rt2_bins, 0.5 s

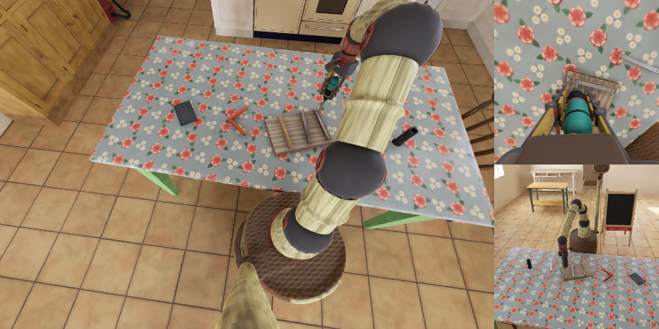R 547 -401 940, -2 1 -100, -98 -22 1, 34. Base. Camera 34 167 1623, 38 -13 -92, -31 -95 0

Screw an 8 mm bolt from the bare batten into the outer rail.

0 128 130 124 128 128 128 255 128 128 128
